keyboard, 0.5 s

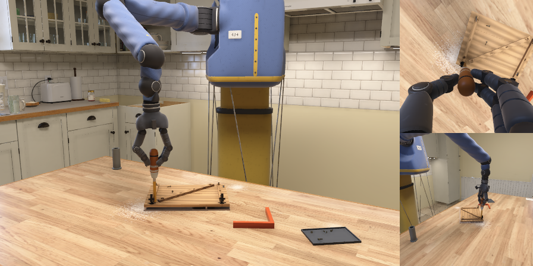R -162 336 1242, 3 100 3, 96 -3 27, 18, tips 0 -25 175, 15 18 177, -15 14 176. Base. Camera 523, 0 19 98, 100 0 0

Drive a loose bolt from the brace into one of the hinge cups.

> d1 r2 x15
